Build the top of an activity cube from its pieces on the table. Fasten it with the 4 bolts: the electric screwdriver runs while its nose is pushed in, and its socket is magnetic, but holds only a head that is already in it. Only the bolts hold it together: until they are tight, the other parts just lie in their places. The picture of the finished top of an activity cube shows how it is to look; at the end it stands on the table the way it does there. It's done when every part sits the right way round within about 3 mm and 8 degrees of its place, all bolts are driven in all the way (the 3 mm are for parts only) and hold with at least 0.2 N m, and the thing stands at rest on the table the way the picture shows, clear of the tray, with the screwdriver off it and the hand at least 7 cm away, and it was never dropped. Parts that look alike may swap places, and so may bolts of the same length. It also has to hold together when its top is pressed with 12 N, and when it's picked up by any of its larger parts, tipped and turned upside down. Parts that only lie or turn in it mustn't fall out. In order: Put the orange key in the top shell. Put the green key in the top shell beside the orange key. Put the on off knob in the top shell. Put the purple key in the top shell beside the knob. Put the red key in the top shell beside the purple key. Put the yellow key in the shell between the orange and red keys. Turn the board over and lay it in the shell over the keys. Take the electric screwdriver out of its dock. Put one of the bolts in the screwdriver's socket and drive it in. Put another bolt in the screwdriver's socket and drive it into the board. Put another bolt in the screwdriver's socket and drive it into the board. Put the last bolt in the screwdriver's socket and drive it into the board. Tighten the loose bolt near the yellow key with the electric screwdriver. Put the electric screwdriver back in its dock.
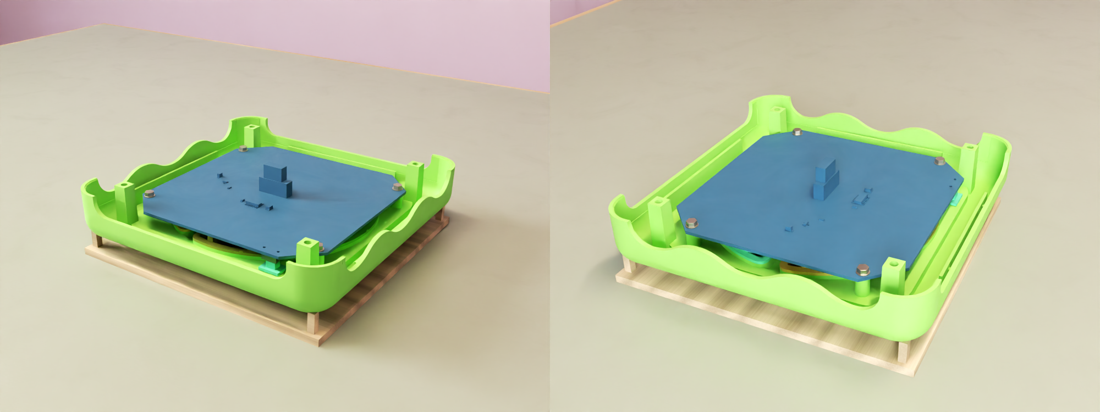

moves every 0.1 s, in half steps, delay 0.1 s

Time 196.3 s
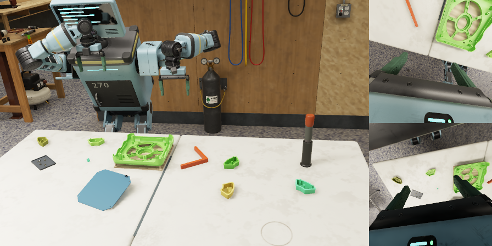C526 R382629685501600500599499485110e312605674 L482654650500600500401500515110e529608711

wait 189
R500506498500500500491
R497518494e487494506
R496536488500498500473e473488510
R493558483500496500500e467492511
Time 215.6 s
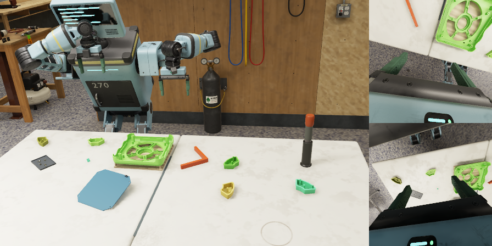C526 R382632684501600500599500485094e310605674 L482655650500600500401500515110e529608711

R492576477500496500471e470508505
R494588475500496500500
R494592475500496500473
R492594475500496498500e482556489
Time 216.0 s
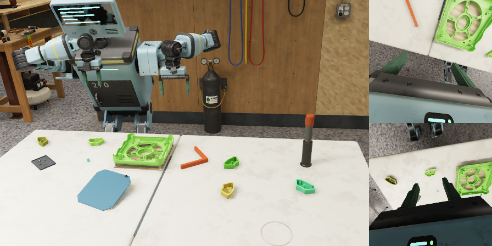C526 R380649679500600500599500488051e305607675 L482654650500600500401500515110e529608711

R490592473500496498481
R490592475500496500500
R492594475500494500492
R492596473
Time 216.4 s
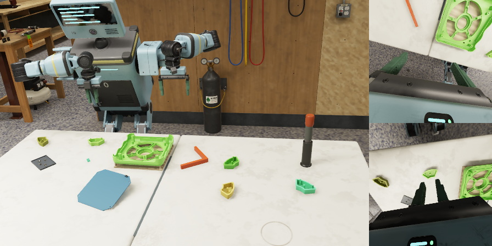C526 R378669673501600501600499491019e301620672 L482654650500600500401500515110e529608711

R492596473500496500500e490552498
R492594475500496500500
R492590477
R495586479498498500500
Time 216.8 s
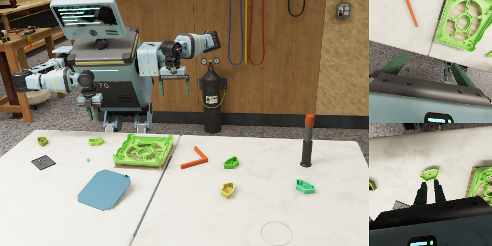C526 R377690668501600501600499494018e299632672 L482654650500600500401500515110e529609711

R498580484
R498568490500498498500
R497552496
R498534498
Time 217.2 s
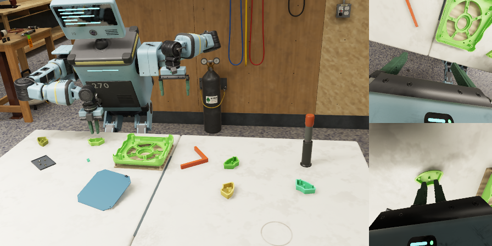C526 R376706665501600501600499495018e299642672 L482654650500600500401500515110e529609711

R500520500
hold
hold
hold
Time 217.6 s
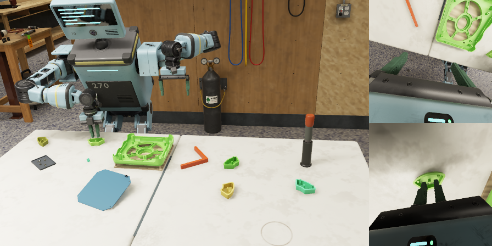C526 R376710665501600500600499495018e299645673 L482654650500600500401500515110e529609711

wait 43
E500504
E500522
E500546
E500563
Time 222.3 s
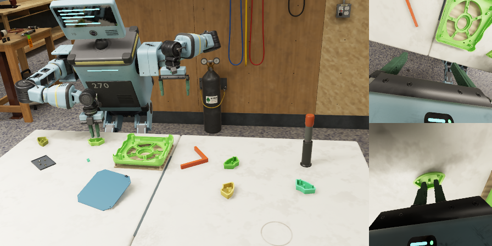C526 R376710665501600500600499495018e299645673 L482654650500600500401500515110e529609711

E500560
hold
hold
hold
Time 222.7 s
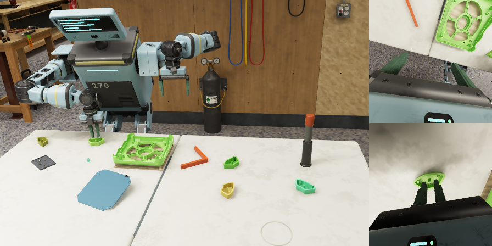C526 R376710665501600500600499495018e299645673 L482654650500600500401500515110e529609711

hold
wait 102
R498502498500498500500
R495508497498496502500
R493516495498494502500
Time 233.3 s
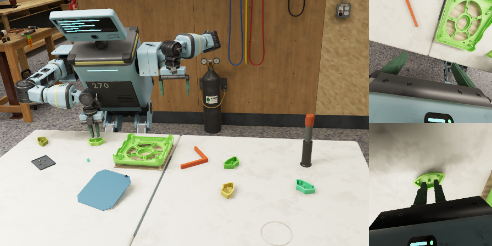C526 R376710664501600500600499496018e299645673 L482654650500600500401500515110e529609711

R497526494
R499530496500498500500
R500526498
R498518498
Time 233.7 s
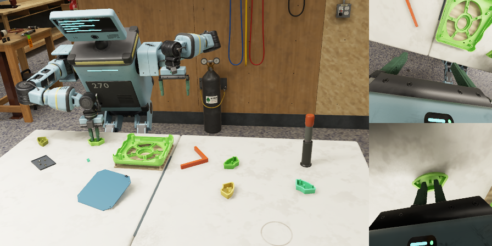C526 R375715664500600500600500499018e299648673 L482654650500600500401500515110e529609711

R500510500
hold
hold
R500500500500500500482
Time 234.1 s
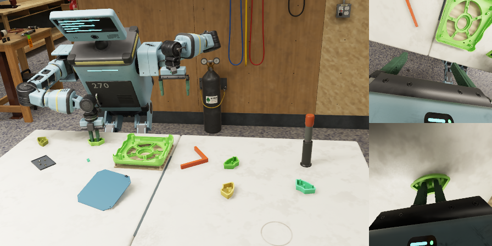C526 R375718663500600500600500499018e299649673 L482654650500600500401500515110e529609711

hold
hold
hold
hold
